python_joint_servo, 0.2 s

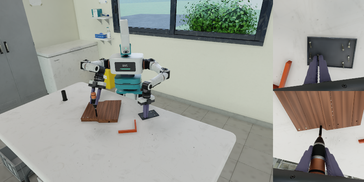R joints 106 17 -95 65 -105 81 -116, 689 -143 166, 53 -14 -84, 26 97 0, 36. L joints 90 31 -88 60 -90 87 -110, 613 239 17, 6 -6 -100, -65 76 -8, 6. Torso joints 198. Base. Camera 1914 384 875, -89 -14 -44, -14 99 -4
right.servo_j([1.851, 0.305, -1.656, 1.140, -1.838, 1.417, -2.028])
right.gripper.move(0.036)
left.servo_j([1.577, 0.536, -1.540, 1.048, -1.569, 1.524, -1.922])
left.gripper.move(0.006)
torso.move(0.198)
base.move(0.000, 0.000, 0.000)

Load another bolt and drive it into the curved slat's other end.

right.servo_j([1.844, 0.303, -1.658, 1.136, -1.839, 1.411, -2.028])
right.gripper.move(0.000)
left.servo_j([1.584, 0.481, -1.558, 0.978, -1.573, 1.562, -1.937])
left.gripper.move(0.008)
